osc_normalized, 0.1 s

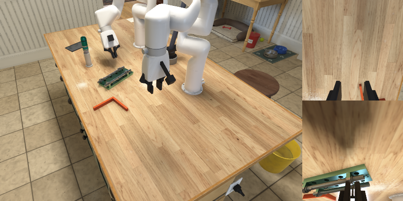R 364 -122 96, -2 54 -84, -100 1 4, 6. L 423 500 269, 0 0 -100, 100 7 0, 34. Camera 769 1074 771, -38 -65 -66, -87 50 0

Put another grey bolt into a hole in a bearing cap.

[0.015, 0.076, -0.030, 0.046, -0.018, 0.052, 1.00, 0.000, 0.000, 0.000, 0.000, 0.000, 0.000, 0.23]
